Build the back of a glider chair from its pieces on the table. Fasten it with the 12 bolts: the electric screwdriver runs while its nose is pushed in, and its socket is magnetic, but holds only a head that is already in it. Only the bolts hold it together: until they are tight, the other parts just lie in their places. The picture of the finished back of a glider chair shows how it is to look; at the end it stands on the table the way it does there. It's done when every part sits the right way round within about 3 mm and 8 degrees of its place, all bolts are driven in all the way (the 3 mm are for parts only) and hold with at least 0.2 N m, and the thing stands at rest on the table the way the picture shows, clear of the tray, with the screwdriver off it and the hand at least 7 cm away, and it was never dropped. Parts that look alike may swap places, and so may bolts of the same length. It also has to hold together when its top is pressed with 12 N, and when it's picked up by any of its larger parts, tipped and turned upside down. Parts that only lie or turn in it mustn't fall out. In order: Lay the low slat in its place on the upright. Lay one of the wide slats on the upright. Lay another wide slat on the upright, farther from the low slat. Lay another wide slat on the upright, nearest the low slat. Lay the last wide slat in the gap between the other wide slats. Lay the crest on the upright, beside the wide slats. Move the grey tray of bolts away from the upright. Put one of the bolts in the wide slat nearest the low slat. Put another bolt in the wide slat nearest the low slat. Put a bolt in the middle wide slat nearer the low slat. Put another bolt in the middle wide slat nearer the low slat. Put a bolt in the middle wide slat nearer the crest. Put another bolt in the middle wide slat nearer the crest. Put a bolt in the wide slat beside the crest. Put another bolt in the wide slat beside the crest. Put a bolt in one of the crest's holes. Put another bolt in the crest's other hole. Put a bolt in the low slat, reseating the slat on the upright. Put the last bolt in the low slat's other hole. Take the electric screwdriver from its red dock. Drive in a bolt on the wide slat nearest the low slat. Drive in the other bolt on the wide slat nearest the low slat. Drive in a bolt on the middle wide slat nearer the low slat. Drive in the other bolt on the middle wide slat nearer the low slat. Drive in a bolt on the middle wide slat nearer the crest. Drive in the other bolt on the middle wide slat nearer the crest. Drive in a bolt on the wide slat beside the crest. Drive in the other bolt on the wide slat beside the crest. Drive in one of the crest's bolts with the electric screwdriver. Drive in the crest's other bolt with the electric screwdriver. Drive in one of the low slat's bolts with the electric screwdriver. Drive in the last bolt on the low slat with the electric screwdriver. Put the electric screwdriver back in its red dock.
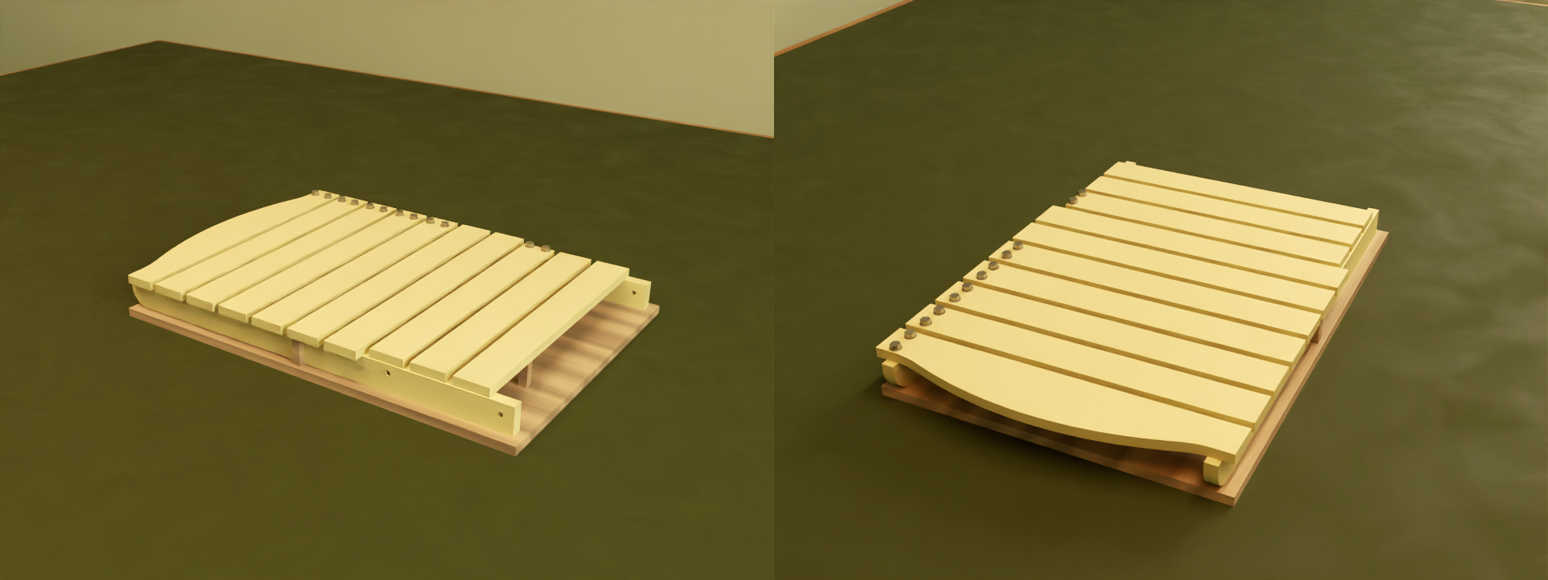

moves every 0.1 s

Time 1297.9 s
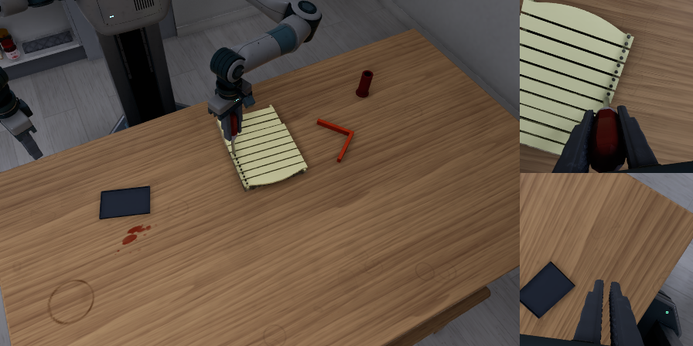C555 R357731421500600501426500567010e277661450 L486751458502600499433500425032e537698525

hold
hold
L500503502
hold
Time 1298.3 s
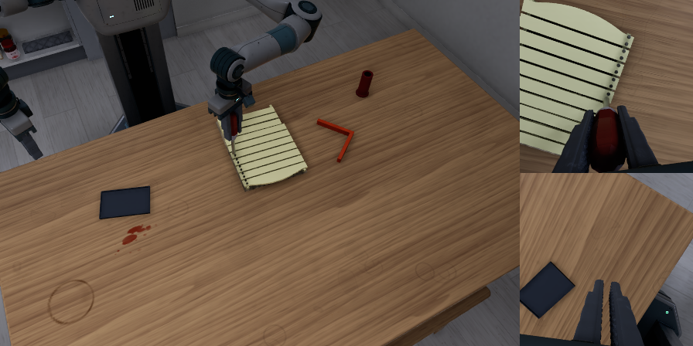C555 R357731421500600501426500567010e277661450 L486751458502600499434500425032e537698525

L500502501
hold
hold
L500503502
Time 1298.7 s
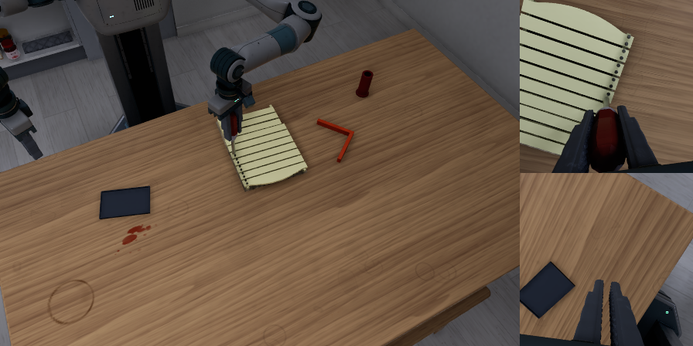C555 R357731421500600501426500567010e277661450 L486751458502600499434500425032e537698525

hold
L500502502
hold
hold
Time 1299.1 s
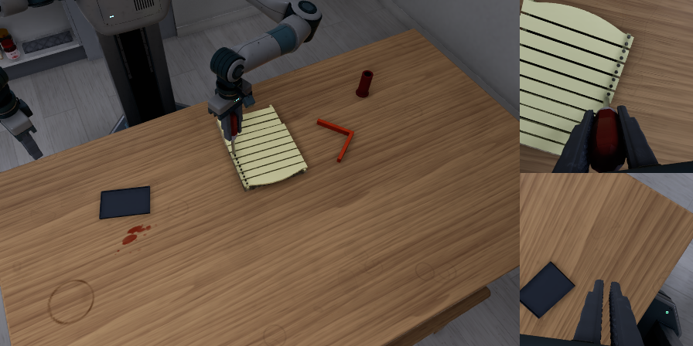C555 R357731421500600501426500567010e277661450 L486751458502600499434500425032e537698525

hold
hold
hold
Le494521500
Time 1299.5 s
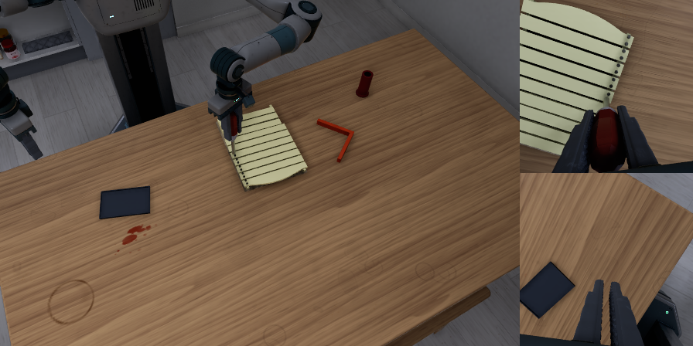C555 R357731421500600501426500567010e277661450 L486751458502600499434500425032e537698525

hold
hold
hold
hold
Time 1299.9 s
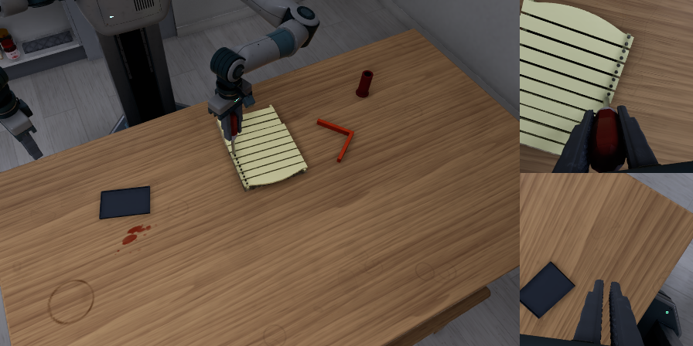C555 R357731421500600501426500567010e277662450 L486751458502600499434500425032e535702525

hold
hold
hold
hold
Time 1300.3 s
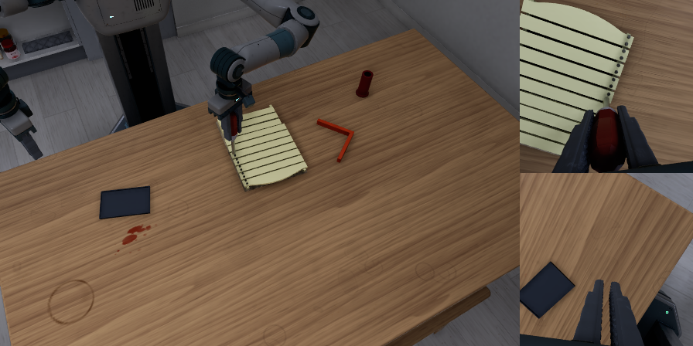C555 R357731421500600501426500567010e277662450 L486751458502600499434500425032e535702525

hold
hold
hold
hold
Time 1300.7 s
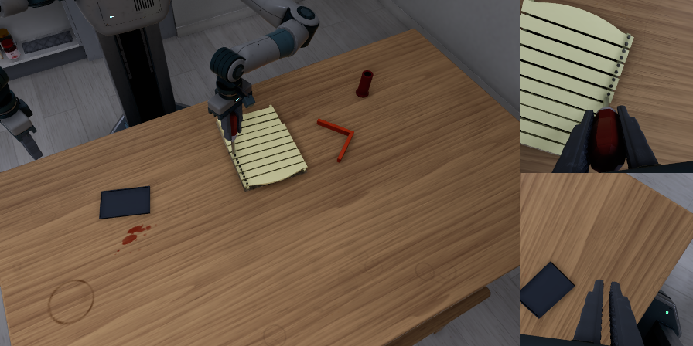C555 R357731421500600501426500567010e277662450 L486751458502600499434500425032e535702525

hold
hold
hold
hold
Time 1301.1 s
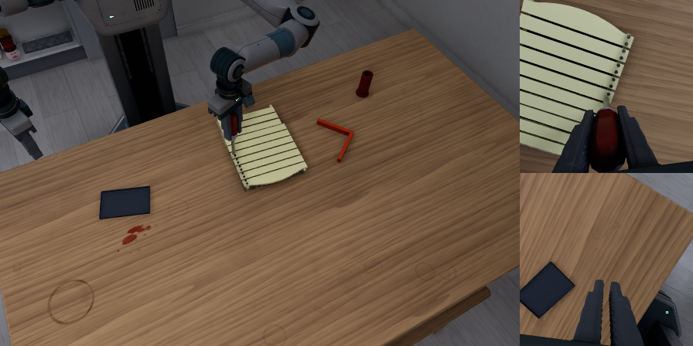C555 R357731421500600501426500567010e277662450 L486751458502600499434500425032e535702525

hold
hold
hold
hold
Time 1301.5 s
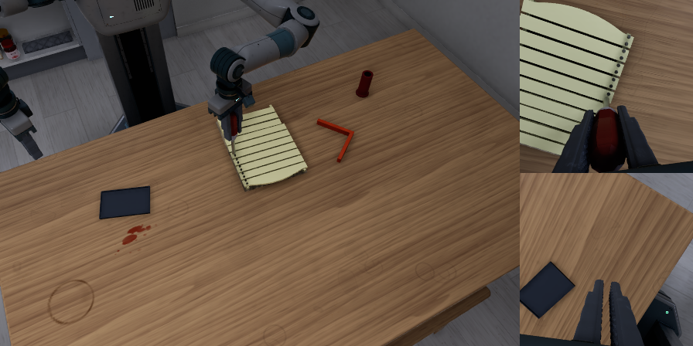C555 R357731421500600501426500567010e277662450 L486751458502600499434500425032e535702525

hold
hold
hold
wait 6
L500500502500501500500e501496500
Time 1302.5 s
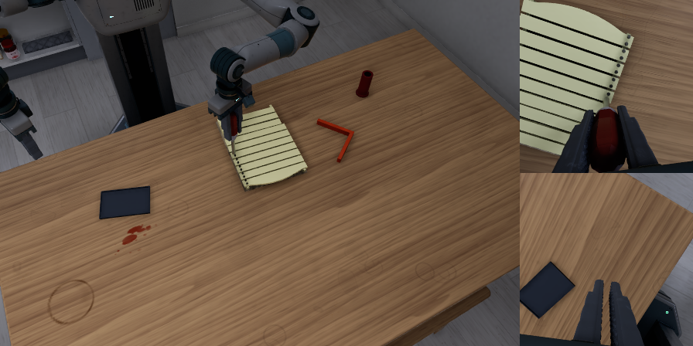C555 R357731421500600501426500567010e277662450 L486751458502600499434500425032e535702525

L501499502499501501500e504492503
L503498505496501503500e511492512
L506499508493500507500
L509500511489500510500
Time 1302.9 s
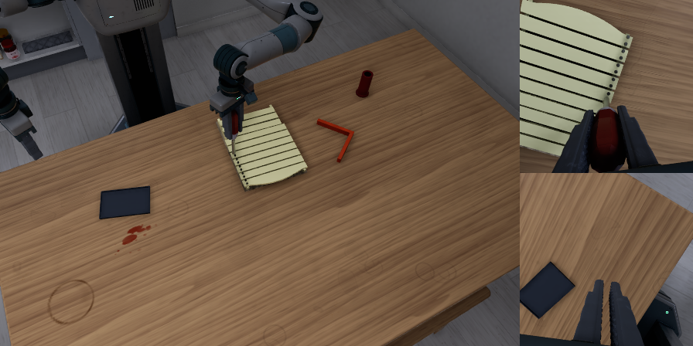C555 R357732421500600501426500567010e277662450 L487751459498600494433495426032e539700529

L510501513488500512500e524510547
L510503513487500512500
L509502511489500510500
L507502509492500508500
